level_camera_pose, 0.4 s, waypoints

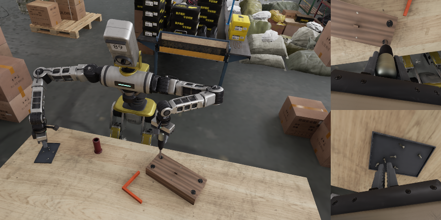R -646 1040 843, -6 100 -3, 45 0 -89, 7. L 39 848 762, 0 100 0, -83 0 55, 36. Base. Camera 1077, 5 65 76, 100 -7 0
R338760461494600497545500411007 L510712440500600500417500555036 B500500500

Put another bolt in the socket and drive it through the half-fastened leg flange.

R338760461494600497545500411009 L510714440500600500417500555026
